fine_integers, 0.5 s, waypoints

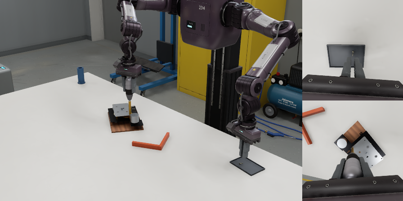R 541 -27 180, 0 0 -100, 38 -92 0, 35. L 423 543 48, 0 0 -100, -19 -98 0, 8. Base. Camera 1534 1290 842, -60 -70 -40, -76 65 -1
54075,-2711,17999,-30805,-6127,20,3453,42281,54328,4803,31237,-3072,24,783,0,0,0

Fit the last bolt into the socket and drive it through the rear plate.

54110,-2651,17717,-30780,-6133,-74,0,42366,54230,3376,31240,-2930,9,892,4,-9,2
